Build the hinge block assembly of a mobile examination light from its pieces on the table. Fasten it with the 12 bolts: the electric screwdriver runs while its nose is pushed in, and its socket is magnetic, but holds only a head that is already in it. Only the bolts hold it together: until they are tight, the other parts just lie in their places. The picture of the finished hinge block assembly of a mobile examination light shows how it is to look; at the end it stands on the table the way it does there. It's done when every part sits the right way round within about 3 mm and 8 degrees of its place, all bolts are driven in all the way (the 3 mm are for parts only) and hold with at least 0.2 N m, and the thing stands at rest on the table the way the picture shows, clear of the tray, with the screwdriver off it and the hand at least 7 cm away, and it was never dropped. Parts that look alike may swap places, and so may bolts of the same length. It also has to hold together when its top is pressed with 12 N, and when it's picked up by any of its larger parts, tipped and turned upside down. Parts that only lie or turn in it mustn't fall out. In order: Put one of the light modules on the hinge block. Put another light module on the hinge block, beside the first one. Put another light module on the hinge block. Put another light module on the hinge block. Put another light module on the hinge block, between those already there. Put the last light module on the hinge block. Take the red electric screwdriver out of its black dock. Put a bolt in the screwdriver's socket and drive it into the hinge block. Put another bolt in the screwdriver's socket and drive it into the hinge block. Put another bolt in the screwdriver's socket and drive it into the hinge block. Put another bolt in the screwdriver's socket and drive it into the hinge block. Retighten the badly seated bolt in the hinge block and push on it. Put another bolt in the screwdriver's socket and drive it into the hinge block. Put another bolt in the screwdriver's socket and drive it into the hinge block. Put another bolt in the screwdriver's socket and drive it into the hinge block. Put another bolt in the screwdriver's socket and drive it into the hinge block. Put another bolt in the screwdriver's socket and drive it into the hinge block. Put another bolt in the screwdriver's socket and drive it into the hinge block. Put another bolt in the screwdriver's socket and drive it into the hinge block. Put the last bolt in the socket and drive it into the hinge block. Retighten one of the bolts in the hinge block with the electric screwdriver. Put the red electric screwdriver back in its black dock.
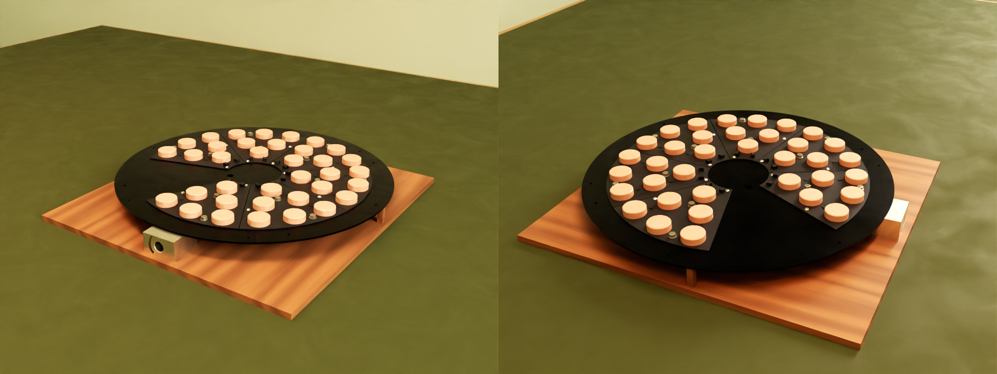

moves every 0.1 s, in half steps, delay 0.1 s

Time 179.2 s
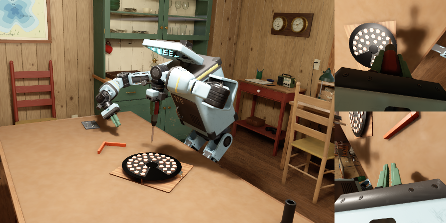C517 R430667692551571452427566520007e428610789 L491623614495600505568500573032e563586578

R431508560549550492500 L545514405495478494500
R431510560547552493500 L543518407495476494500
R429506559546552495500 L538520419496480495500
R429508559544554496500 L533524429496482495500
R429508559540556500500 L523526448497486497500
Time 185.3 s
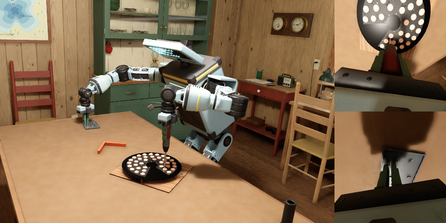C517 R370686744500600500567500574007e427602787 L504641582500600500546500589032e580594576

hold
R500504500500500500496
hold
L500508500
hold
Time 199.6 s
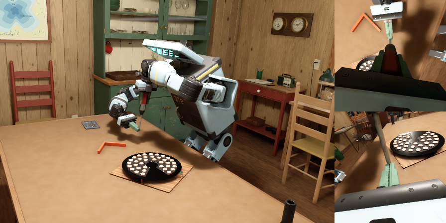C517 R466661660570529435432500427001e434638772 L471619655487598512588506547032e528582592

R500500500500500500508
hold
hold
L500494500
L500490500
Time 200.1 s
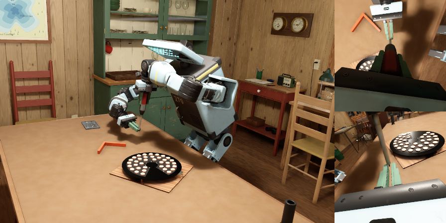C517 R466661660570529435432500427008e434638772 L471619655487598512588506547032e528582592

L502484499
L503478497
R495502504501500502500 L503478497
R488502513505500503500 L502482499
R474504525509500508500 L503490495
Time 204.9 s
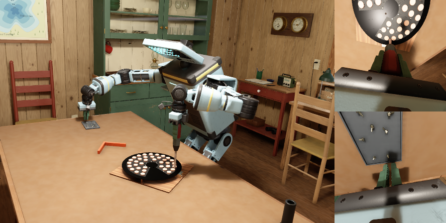C517 R367682756487597521415500448008e430608794 L516639581500600500546500589032e592596578

L500506500
L500504500
L500498500
hold
hold
hold
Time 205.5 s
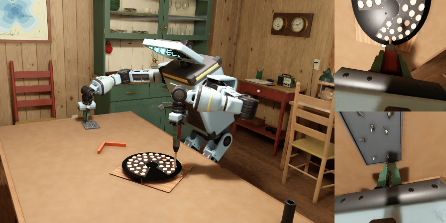C517 R367682756487597521415500448008e430608794 L516640581500600500546500589032e592596578

hold
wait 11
R500500500504500502500 L500500500
R502502499507500505500 L500504500
R500504497512500508500 L500508500
R500504497516500510500 L500510500
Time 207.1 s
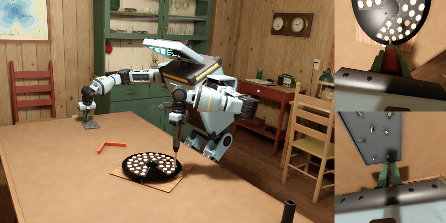C517 R367682756484595526415500448008e429608793 L516640581500600500546500589032e592596578

R502504496516500510500 L500510500
R502502499514502509500 L500510500
R502504496511502506500
R503506495508500503500
R503506495 L500508500
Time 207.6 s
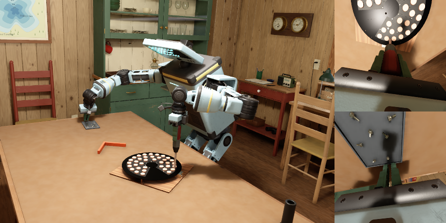C517 R367683755477590537414500448008e428609789 L516641581500600500546500589032e592596578

R502506496
R503508495 L503508500
R503508495
L502508499
R500502497
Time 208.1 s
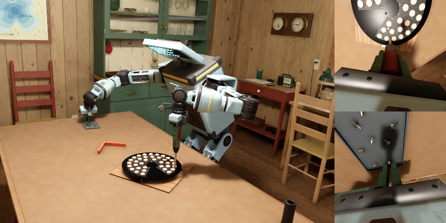C517 R368685754477590537414500448008e428610788 L516641581500600500546500589032e592596578

R500502497 L500508500
hold
hold
L500508500
R500502497500500500503
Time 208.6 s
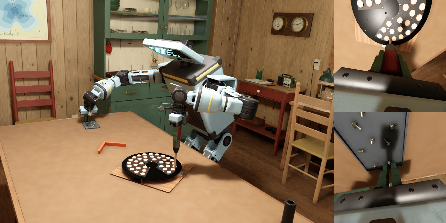C517 R368685753477590538414500448008e428610788 L516641581500600500546500589032e592596578

R500502497500500500503 L500508500
R500502500500500500496
hold
L500508500
hold
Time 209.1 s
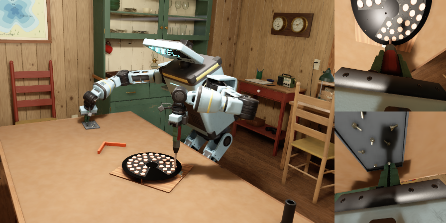C517 R368685753477590538414500448003e428610788 L516641581500600500546500589032e592596578

hold
hold
L500508500
R500502500500500500495
hold
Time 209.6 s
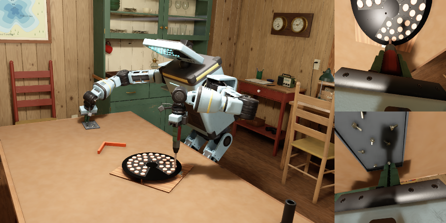C517 R368685753477590538414500448003e428610788 L516641581500600500546500589032e592597578

L500508500
hold
L500508500
hold
R497500500
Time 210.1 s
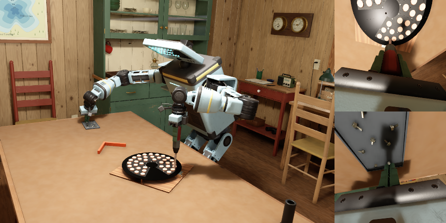C517 R368685753477590538414500448002e428610788 L516641581500600500546500589032e592597578

R497488500
R499478498
R502474499
R500476500
hold
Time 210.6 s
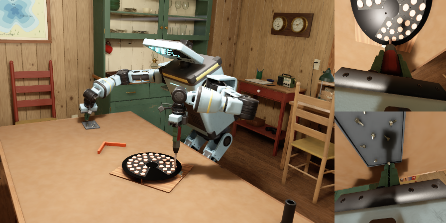C517 R368680753477590538414500448002e428608789 L516641581500600500546500589032e592597578

hold
hold
R502500499
hold
hold
hold
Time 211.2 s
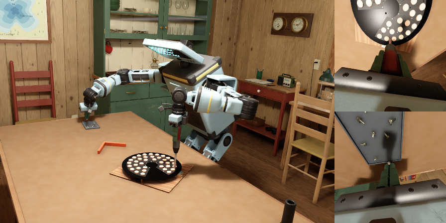C517 R368679753477590538414500448002e428608789 L516641581500600500546500589032e592597578

hold
R499498498
R500490497 L500506500
R505480496499500498500 L500502500
R515472487496500495500 L500496500
R527468474493498492500 L500490500
R544472456489496488500 L501484502
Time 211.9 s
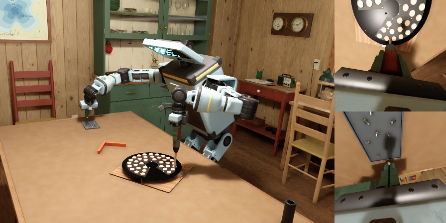C517 R371673750480592535415501448002e428606791 L516640581500600500546500589032e592596578

R559480443483496483500 L501472502
R574488436480496480500 L495460510500498500500
R580494430479496479500 L489456520500496500500
R580498427479496479500e498498491 L478456538503494503500
R582496426477496477500 L466458556504490505500
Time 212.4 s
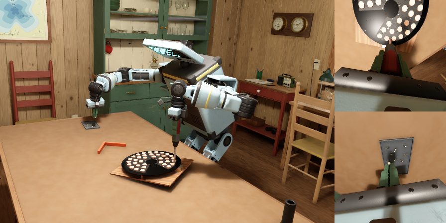C517 R391670732495598517418506444002e428605790 L514632586501600500543499590032e588594577

R579494426477494477500 L454460572504486507500
R580498427477494477500 L448464583505482509500
R579494426477494480500 L444466588505482509500e438480499
R579492426477496480500 L446468587507482508500
R579492426477496480500 L447468586507482508500
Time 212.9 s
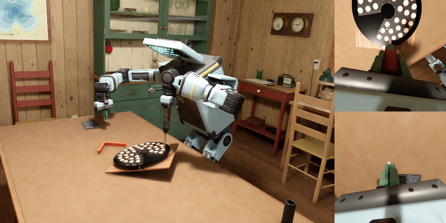C517 R413668711514599496422508438002e428607787 L501623608497600504528497596032e570589577

R580496430477494480500 L447470586507482508500e431476510
R579490429476494481500 L449470587505482506500
R577490427476496481500 L449472587505482503500
R579492426474496480500 L450472586507482502500e422470526
R577490427474496480500e495526476 L449470584505482503500
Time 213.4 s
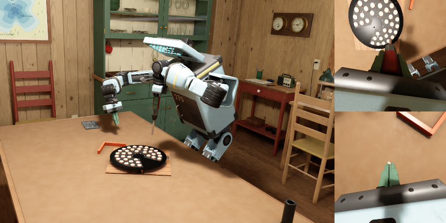C517 R434666690532591475427508432002e428612780 L486615632491599508511493599032e549582582

R579490426474496483500 L449472584505482503500e427470538
R580490427476494481500e498534467 L452478582505484503500
R577480427474496483500 L459482568504486505500
R576486429476496484500 L467502550504490502500
R570496437478496484500 L480522528503494500500
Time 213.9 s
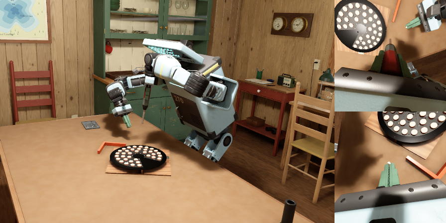C517 R456662670548577458431503428002e427621770 L474612652488599511497489599032e532576591

R556492443481498487500 L489522515
R541494462486500491500 L495520507501500502500
R526496478490500495500 L497514503
R512498489
hold
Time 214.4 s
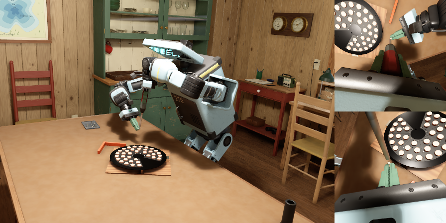C517 R466661660554568450432500427002e429626765 L472617654487598512497488599032e530578592

hold
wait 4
L501500502
L501504502
L500506503
L500504503
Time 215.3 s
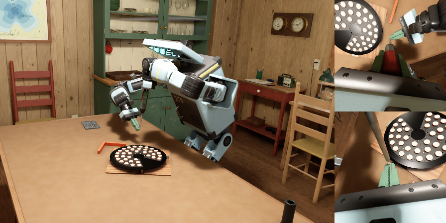C517 R466661660554568450432500427002e429626765 L472617654487598512497488599032e530579592

L500504503
L500504500
R500498500 L500504500
L498504501
R500498500 L500496500
